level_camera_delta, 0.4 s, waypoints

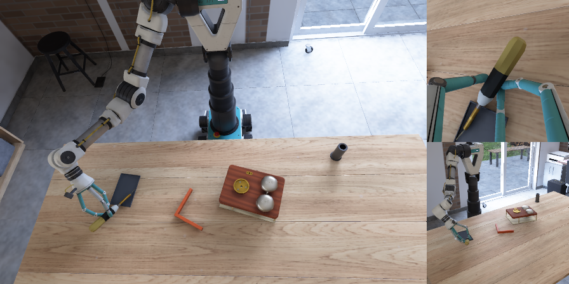R -531 1007 252, 40 73 -55, -76 60 24, 17, tips 0 -26 198, 4 9 195, -4 9 195. Base. Camera 1808, -8 86 50, 100 9 0

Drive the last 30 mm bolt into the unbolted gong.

R511501510502492499499t500535487i491474491m510475491 B500500500
